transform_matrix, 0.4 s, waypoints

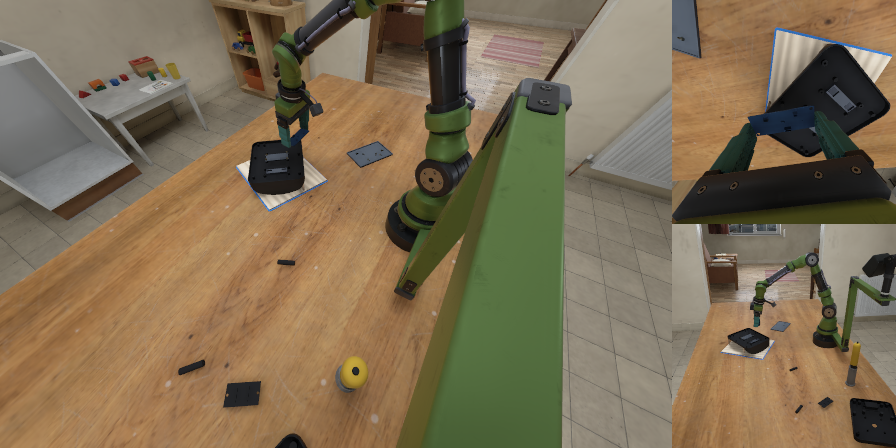R 434 -49 142, 17 -9 -98, 4 100 -9, 81. Camera 16 436 537, 29 -51 -81, -87 -49 0
matrix: -0.985 0.036 0.171 0.434 0.020 0.996 -0.092 -0.049 -0.174 -0.087 -0.981 0.142; gripper: 0.081

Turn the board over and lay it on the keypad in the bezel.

matrix: -0.866 0.464 0.185 0.444 0.441 0.885 -0.152 -0.003 -0.234 -0.051 -0.971 0.136; gripper: 0.076
